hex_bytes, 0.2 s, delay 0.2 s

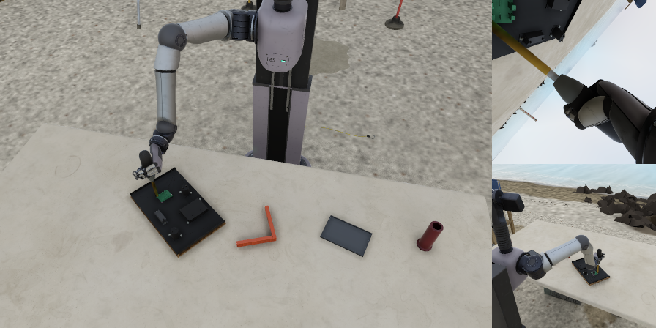R -361 952 774, -78 20 -60, 61 -2 -79, 0, tips 13 34 101, 17 38 104, 4 34 101, -11 39 102. Base. Camera 1125, -1 76 65, 100 1 0

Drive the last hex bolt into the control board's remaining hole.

8047F282C800800800FFF800800800800800800800800800800800800800800800
